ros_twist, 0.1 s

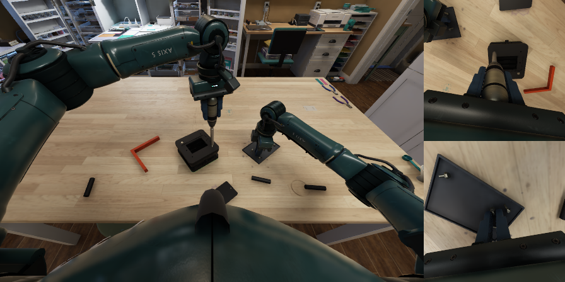R 499 -195 775, 0 0 -100, -99 10 0, 8. L 485 1 987, 0 -1 -100, -34 94 -1, 33. Base. Head 0 48. Camera 107 0 1280, 67 0 -74, 0 -100 0

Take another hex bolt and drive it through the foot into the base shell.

right_twist: {linear: {x: 0.000, y: 0.000, z: 0.000}, angular: {x: 0.00, y: 0.00, z: 0.00}}
right_gripper: {position: 0.000}
left_twist: {linear: {x: 0.000, y: 0.000, z: 0.000}, angular: {x: 0.00, y: 0.00, z: 0.00}}
left_gripper: {position: 0.000}
cmd_vel: {linear: {x: 0.000, y: 0.000}, angular: {z: 0.00}}
head: {pan: 0.00, tilt: 0.00}
